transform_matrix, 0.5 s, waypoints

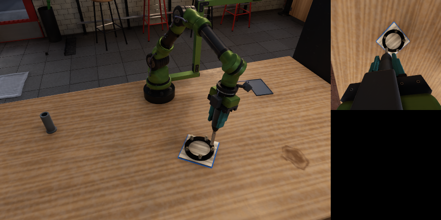R 467 99 196, 2 -15 -99, -95 -32 3, 34. Camera 1023 -227 782, -74 19 -65, 26 96 -2
matrix: 0.321 -0.947 0.017 0.467 -0.935 -0.319 -0.154 0.099 0.151 0.034 -0.988 0.196; gripper: 0.034

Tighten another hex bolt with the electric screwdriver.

matrix: 0.321 -0.947 0.017 0.466 -0.935 -0.320 -0.154 0.107 0.151 0.034 -0.988 0.196; gripper: 0.000
